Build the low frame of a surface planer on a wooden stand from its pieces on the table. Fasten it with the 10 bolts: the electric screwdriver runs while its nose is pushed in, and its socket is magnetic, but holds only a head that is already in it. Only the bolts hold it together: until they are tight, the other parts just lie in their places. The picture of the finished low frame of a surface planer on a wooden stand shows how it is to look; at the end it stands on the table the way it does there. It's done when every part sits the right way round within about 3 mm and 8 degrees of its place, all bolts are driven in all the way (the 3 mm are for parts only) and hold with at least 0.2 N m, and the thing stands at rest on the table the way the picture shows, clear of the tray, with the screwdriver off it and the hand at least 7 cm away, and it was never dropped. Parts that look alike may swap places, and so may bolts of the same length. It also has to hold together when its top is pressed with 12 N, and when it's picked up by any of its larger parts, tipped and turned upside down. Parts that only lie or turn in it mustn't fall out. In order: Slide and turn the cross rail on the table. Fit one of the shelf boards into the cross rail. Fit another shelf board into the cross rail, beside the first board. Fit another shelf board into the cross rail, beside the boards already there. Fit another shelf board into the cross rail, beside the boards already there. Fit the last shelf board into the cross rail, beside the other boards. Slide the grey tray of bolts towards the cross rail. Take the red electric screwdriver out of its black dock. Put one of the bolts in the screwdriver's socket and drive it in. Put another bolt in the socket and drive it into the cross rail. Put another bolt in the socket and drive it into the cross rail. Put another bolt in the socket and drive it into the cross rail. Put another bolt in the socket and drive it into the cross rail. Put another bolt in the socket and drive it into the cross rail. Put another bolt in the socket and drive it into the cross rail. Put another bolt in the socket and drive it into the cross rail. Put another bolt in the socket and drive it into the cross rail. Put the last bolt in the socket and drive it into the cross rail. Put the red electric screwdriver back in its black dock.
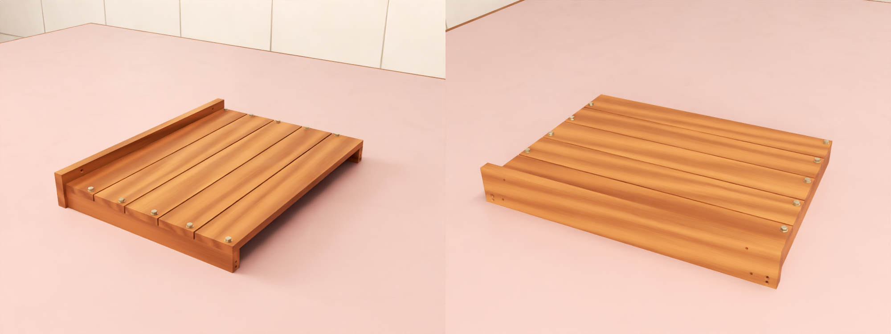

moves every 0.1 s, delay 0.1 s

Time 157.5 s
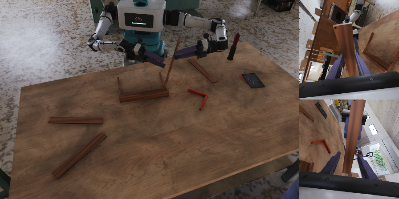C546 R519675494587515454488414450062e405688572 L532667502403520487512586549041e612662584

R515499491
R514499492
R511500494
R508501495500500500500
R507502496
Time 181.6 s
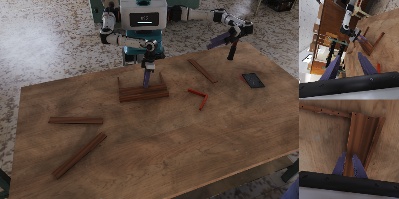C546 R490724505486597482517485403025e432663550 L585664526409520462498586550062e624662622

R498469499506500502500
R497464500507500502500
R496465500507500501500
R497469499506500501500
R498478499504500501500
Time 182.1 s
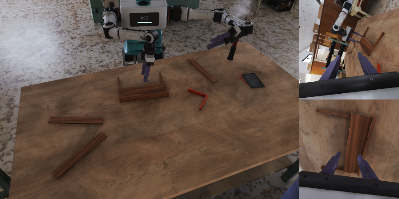C546 R489706504484599494517497402062e438654551 L585664526409520462498586550062e624662622

R499487500502500501500
R499494500501500501500
hold
R500500499500500500500
hold
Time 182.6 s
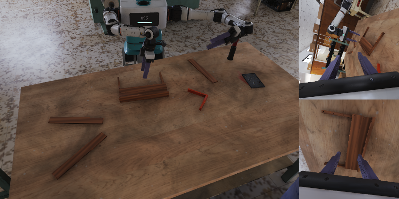C546 R489701504483598497518500402062e443650553 L585664526409520462498586550062e624662622

hold
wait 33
R500501500
R499504500
R497508499500500500460
R496513498500500500460
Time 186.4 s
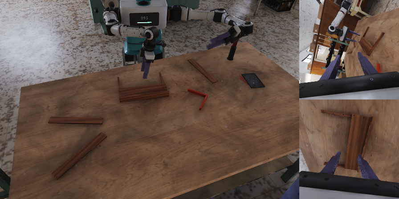C546 R488702504483598497517500402062e443651552 L585664526409520462498586550062e624662622

R497517497500500500460
R497521496
R496523496
R495523496500500500460
R495521497500500500474
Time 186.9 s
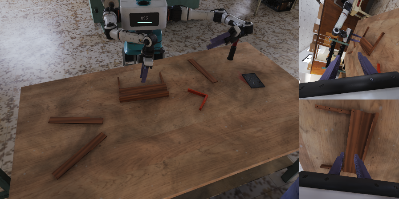C546 R486712502483598497517500402026e440656551 L585664526409520462498586550062e624662622

R497520498
R498517498
R498514499
R499511499
R499509500
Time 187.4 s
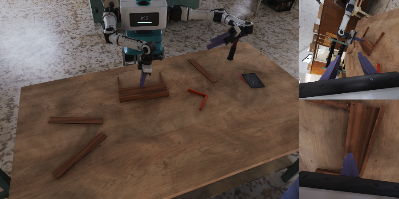C546 R484722501483598497517501402000e438662551 L585664526409520462498586550062e624662622

R500507500
R500506500
R501505500
R500504500
R499503501
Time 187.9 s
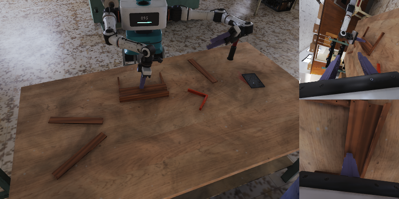C546 R484726501483598497517501402000e438664551 L585664526409520462498586550062e624662622

R498504502
R496504503
R495504503
R496504502
R498501501
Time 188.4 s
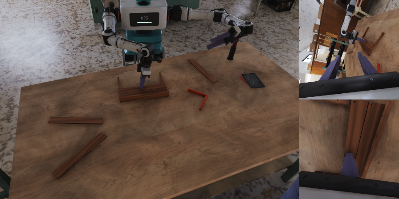C546 R483727502483599497518500402000e436665550 L585664526409520462498586550062e624662622

R498499500
R499496500
R501489500500500500540e500491500
R502481500500500500540
R503475501500500500540
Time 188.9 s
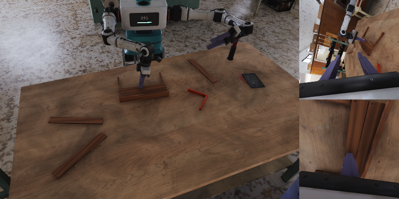C546 R483725502483598497517500402000e435663550 L585664525409520462498586550062e624662622

R504470504500500500540
R504464505500500500531
R504461506
R503462504
R503466502e508475505
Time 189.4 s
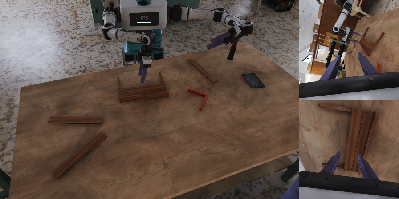C546 R485707504483599497517500402062e438654551 L585664526409520462498586550062e624662622

R502473501
R501482500
R501492500
R500497500
hold
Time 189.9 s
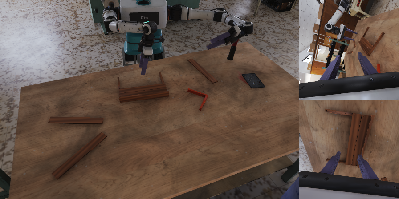C546 R486694505483599498517501402062e441646553 L585664526409520462498586550062e624661622

hold
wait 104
L500501500
L500503502501501498500
L500506505501502495500
L500510509502503491500
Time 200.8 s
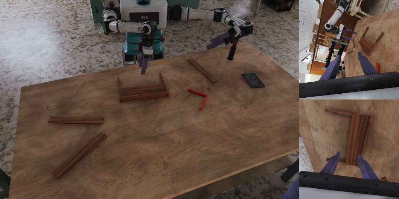C546 R486694505483599497517500402062e441646553 L585664526409521463499586551062e624661622

L501514512503504488500
L501517515504506486500
L501519517505507485500
L501519516505506484500
L502520516505506483500
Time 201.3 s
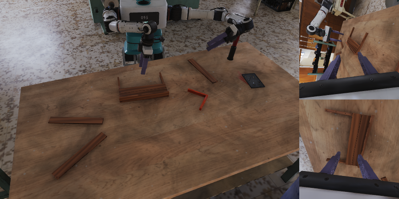C546 R486694505483598497517500402062e441646553 L585672533414543473523581555062e624660622

L503520517505507483500
L503520517505507484500
L502520516505506484500
L502520516505506484500
L502520516505507484500
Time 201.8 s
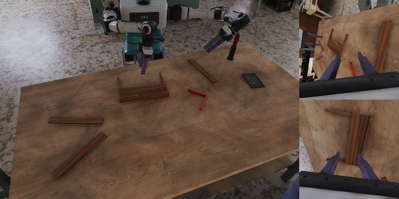C546 R486694505483598497517500402062e441646553 L587684542430570487553563557062e624658622

L502519515504507484500
L502518515504506484500
L503517516505506484500
L504517517505507484500
L504517517505507484500
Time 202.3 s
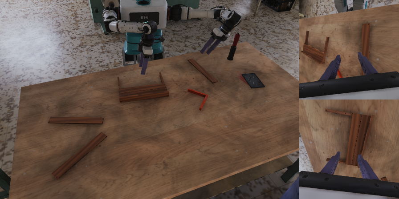C546 R486694505483598497517500402062e441646553 L588694551454589501576539553062e624658621

L504516517505506484500
L504515516505506484500
L504514513504506486500
L503512510503505489500
L502509508503503492500
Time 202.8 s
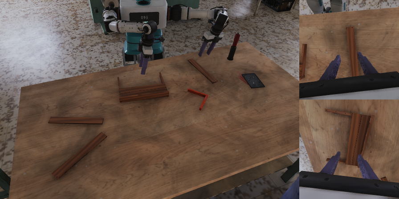C546 R486694505483598497517500402062e441646553 L591703559484598512589509545062e623658620

L501505505502502495500
hold
L500500501
hold
hold
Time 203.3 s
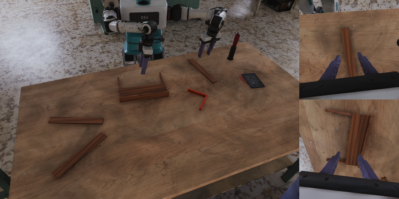C546 R486694505483599497517500402062e441646553 L591706562492599515591501542062e623658619

hold
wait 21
L499504500
L498509501
L499518500500499500500
L499526500
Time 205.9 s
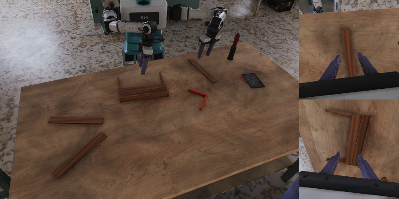C546 R486694505483599497517500402062e441646553 L591708562492599515591501542062e623658620

L499530500500499500500
L498532501500499500500
L497531501
L497528501499499500500
L498524503
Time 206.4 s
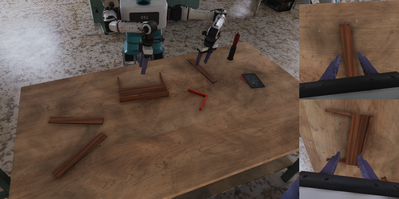C546 R486694505483599497517500402062e441646553 L590725562492598516590500544062e624662621

L499520503
L499514502
L499510502
L500506502
L500503501
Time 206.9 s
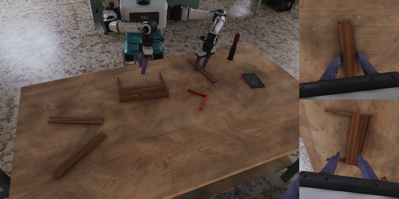C546 R486694505483599497517500402062e441646553 L589734564492599515590501544062e624663623

hold
L500502500501500500460
L500502500501500500460
L500502500500500501460
hold
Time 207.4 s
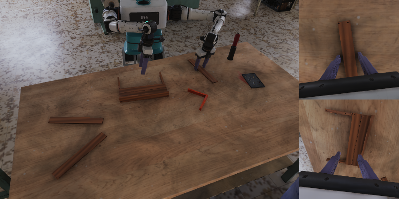C546 R486694505483599497517500402062e441646553 L589734564492599515590500544062e624664622

hold
L498502500500500500460
L498502500500501500490
L498499500500501500490
L498496500500500500490
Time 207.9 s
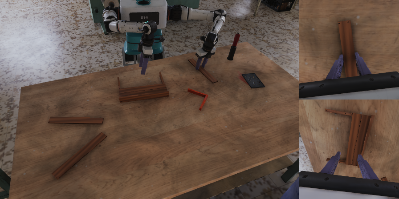C546 R486694505483599497517500402062e441646553 L590734564492599515590501544041e624664623

L499489500
L500483501
L500481500
L500481500
L500485500501500500500
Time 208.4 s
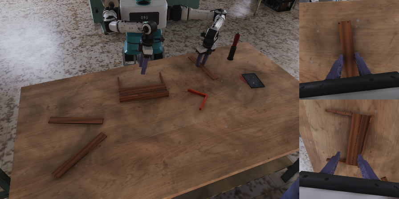C546 R486694505483599497517500402062e441646553 L589727564492599515590501544041e624663623

L500491500
L500496500
hold
hold
hold
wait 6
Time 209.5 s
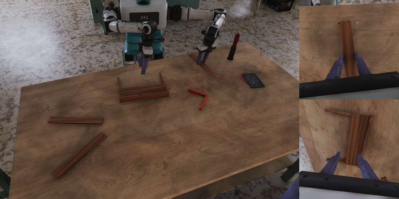C546 R486694505483599497517500402062e441646553 L589723564492598515590501544041e624662623

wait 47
R500500498499500500500 L499499499499500501500
R501499493497500499500 L497498497498501502500
R502498485494500498500 L494496493496503503500
R504498475491499496500 L489494489493504506500
R505498467488498495500 L485492485491505508500
R507498463485498494500 L483491482490506510500
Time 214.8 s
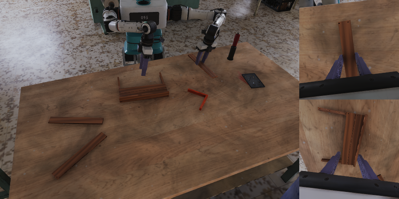C546 R487693498486598489518491402062e441645553 L586722561487599510591508540041e624662624

R508498460484498493500 L482490481489507511500
R508497459484498493500 L482488481488507511500
R507496460483497493500 L481488481488507511500
R507494462483497494500e487502498 L480488482488507511500
R508490463483496494500 L481488483488507511500
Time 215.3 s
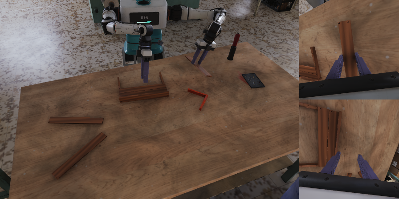C546 R490692476498592460519461410062e437647552 L576716551467594493591534524041e624662626

R509486464483495494500 L482489484488507511500
R507485466483494495500 L481489483488507511500
R505483468483494496500 L480488482488507511500
R505482469483494496500 L480488482488507511500
R507481469483494496500 L480488483488508511500
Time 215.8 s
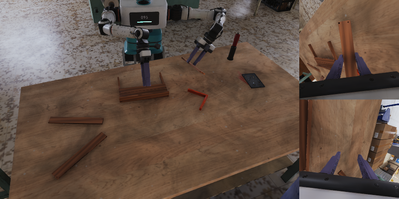C546 R494684457511574434522434429062e432649551 L565709542446582479583555501041e625662627

R508480471484493496500 L480487484488508511500
R509479477484492497500 L481487483488507511500
R510478482484492498500 L482487482488507511500
R511478487484491498500e490502500 L482486483488507511500
R510478490485491498500 L483486484489506511500e498504489
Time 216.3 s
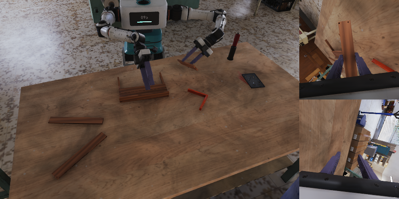C546 R498673443524551417526414455062e428652551 L554702532427562472568569476041e624664623

R509477492485491498500 L482485484488506511500
R509477493485490499500 L482485483488507510500
R510481495485489500500 L482487484488507510500
R511480498485489500500 L482486484488507511500
R512482503486489500500 L483485485488507511500
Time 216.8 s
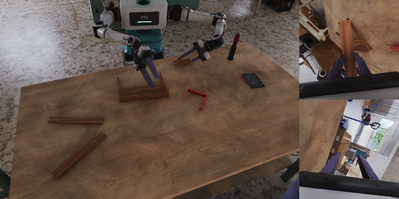C546 R503661438541525413530406487062e423653551 L544694523413539472548573452041e622668615

R513485507487489500500 L483485486489507511500
R514486511487488501500 L482486486489507511500e489520478
R515486513487487501500 L481486486488507511500
R513486512487488501500 L482486485488507511500e482526475
R511488513488488502500 L483486486489507510500
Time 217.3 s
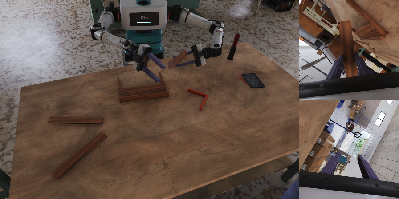C546 R511652443560504420531407518062e419657551 L534686515403514479525568431041e616677603

R511492516488487502500 L486489488491506509500e479524477
R510495521489486503500 L489490491492504508500
R509500525490486504500 L493494494495503505500e486514488
R509502528490486503500 L496496497497502503500
R509505529490485503500
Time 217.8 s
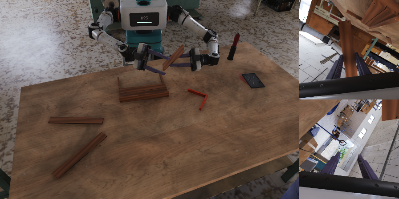C546 R517649453578493438528416546062e415655551 L527680510401495488507558419041e606688592

R508506528491485504500
R508505529491485504500 L500499500
R506507530491485504500
R503511531492485505500
R500514533493485505500e495494501
